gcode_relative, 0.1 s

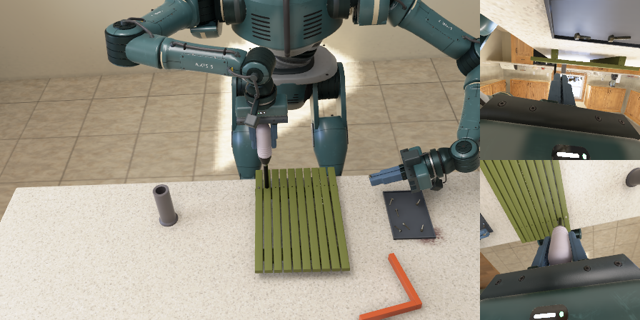R 413 -59 191, 0 0 -100, 3 -100 0, 34. L 422 202 68, 2 -95 -33, 99 -2 12, 2. Base. Camera 1299 -4 986, -72 -9 -69, -5 100 -8

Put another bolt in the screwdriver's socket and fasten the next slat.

T1 G91 G1 X0.0 Y0.1 Z-0.5 A0.0 B0.0 C0.0 S0.4
T2 G91 G1 X-0.7 Y-9.6 Z-0.4 A-3.6 B1.8 C0.4 S0.0
